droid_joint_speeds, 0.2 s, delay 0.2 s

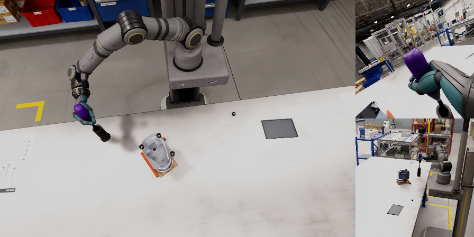R joints 60 54 -21 78 97 86 -50, 394 -403 214, 64 71 -30, 74 -67 1, 0, tips 13 37 102, 17 48 103, 4 39 103. Torso joints 536. Base. Camera 757 -80 870, -46 0 -89, 9 100 -4

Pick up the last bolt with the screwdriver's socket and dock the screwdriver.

[-0.01, -0.01, 0.00, -0.01, 0.00, -0.01, 0.02, 1.00, 0.000, 0.000, 0.000, 0.000, 0.000, 0.000, 0.000, 0.000, 0.000, 0.000, 0.000, 0.000, 0.00]
